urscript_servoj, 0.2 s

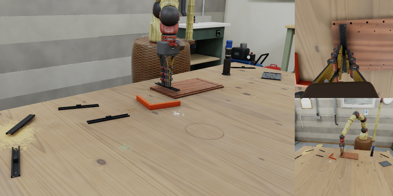R joints 10 21 37 83 0 38 143, 606 -106 50, 0 0 -100, -44 90 0, 7. Torso joints 165. Base. Camera 1807 -414 389, -93 17 -32, 18 98 2
servoj([0.1828, 0.3626, 0.6505, 1.4561, 0.0011, 0.6705, 2.4952])
rq_move(241)
set_torso([0.165])
set_base([0.000, 0.000, 0.0000])

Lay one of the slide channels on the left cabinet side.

servoj([0.1842, 0.3700, 0.6547, 1.4544, 0.0038, 0.6614, 2.4938])
rq_move(246)
set_base([0.000, 0.000, -0.0001])
